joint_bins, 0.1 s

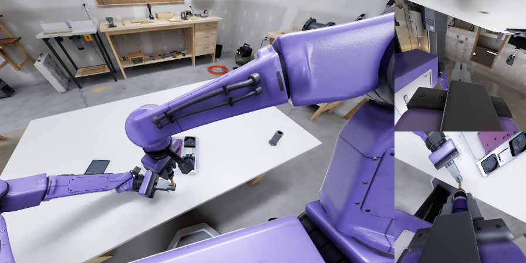R joints 157 3 56 114 -6 -68 36, 326 33 260, 0 0 -100, 77 -64 0, 32. L joints 95 43 37 108 46 -69 48, 328 40 101, -32 -95 0, 95 -32 0, 3. Torso joints 706. Base. Camera 126 -17 659, 64 -15 -75, -22 -97 0

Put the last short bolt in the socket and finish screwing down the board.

128 128 128 128 128 128 128 0 129 129 128 129 128 128 129 15 128 128 128 128
